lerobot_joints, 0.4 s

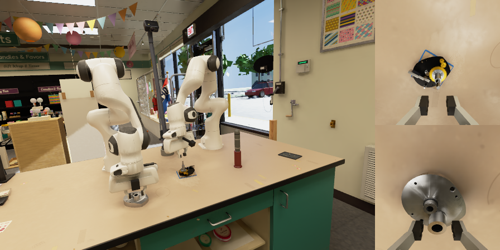R joints -6 23 10 139 -14 19 -161, 540 -309 805, -1 -1 -100, 5 100 -1, 42. L joints 39 15 11 137 -21 27 89, 385 -29 876, 12 5 -99, 36 -93 0, 26. Camera 1318 -375 1227, -91 38 -18, 40 91 -7
{"right_j1.pos": -6.2, "right_j2.pos": 23.4, "right_j3.pos": 10.1, "right_j4.pos": 139.1, "right_j5.pos": -14.4, "right_j6.pos": 18.5, "right_j7.pos": -160.8, "right_grip.pos": 53, "left_j1.pos": 39.4, "left_j2.pos": 14.7, "left_j3.pos": 10.5, "left_j4.pos": 137.1, "left_j5.pos": -21.2, "left_j6.pos": 27.4, "left_j7.pos": 89.3, "left_grip.pos": 33}

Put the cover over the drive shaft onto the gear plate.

{"right_j1.pos": -5.8, "right_j2.pos": 24.6, "right_j3.pos": 9.6, "right_j4.pos": 138.6, "right_j5.pos": -14.9, "right_j6.pos": 17.6, "right_j7.pos": -160.4, "right_grip.pos": 53, "left_j1.pos": 39.4, "left_j2.pos": 14.7, "left_j3.pos": 10.5, "left_j4.pos": 137.1, "left_j5.pos": -21.2, "left_j6.pos": 27.4, "left_j7.pos": 89.3, "left_grip.pos": 33}
